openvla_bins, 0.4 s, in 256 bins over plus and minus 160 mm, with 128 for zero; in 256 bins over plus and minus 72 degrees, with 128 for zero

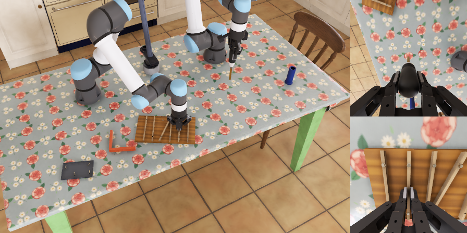R 22 51 1798, 2 68 74, -100 -2 4, 5. L 293 -320 1750, -3 69 73, -26 -71 66, 35. Camera 2151, -1 -68 -73

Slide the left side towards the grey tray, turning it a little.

119 135 121 128 125 125 0 128 128 128 128 128 128 76
